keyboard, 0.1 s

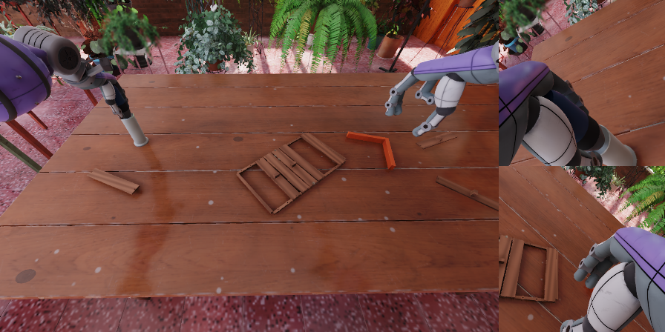R 296 225 305, 0 100 0, -22 0 98, 48, tips 15 15 124, 24 78 125, 6 78 125, -10 40 66. L -384 342 512, 4 100 0, 25 -1 -97, 43, tips 15 -18 124, 21 -75 125, 4 -76 125, -12 -76 122. Base. Head -1 50. Camera 479, 0 77 64, 100 0 0

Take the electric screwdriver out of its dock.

R> x1 L> x7 thumb 0 -1 0 middle 0 1 0
